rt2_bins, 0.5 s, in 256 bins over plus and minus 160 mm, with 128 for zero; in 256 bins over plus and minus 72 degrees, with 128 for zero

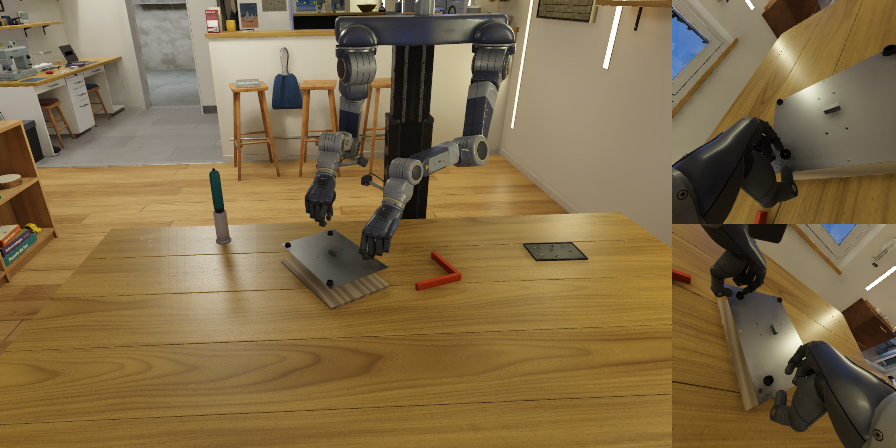R 376 -323 88, 4 -2 -100, 95 -31 4, 14, tips 17 26 106, 17 68 107, 7 43 74, -10 40 66, -22 39 60. L 545 -204 72, 5 -3 -100, -78 63 -6, 14, tips 17 -26 106, 17 -67 108, 7 -44 74, -10 -40 66, -22 -39 60. Base. Camera 1568 -333 677, -90 3 -44, 4 100 -2

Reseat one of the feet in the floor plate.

0 128 128 128 128 128 128 218 128 128 128 128 128 128 128 128 128 128 128 128 128 128 128 112 109 126 128 128 128 218 128 128 128 129 128 127 128 128 128 128 128 128 128 128 128 128 128 128
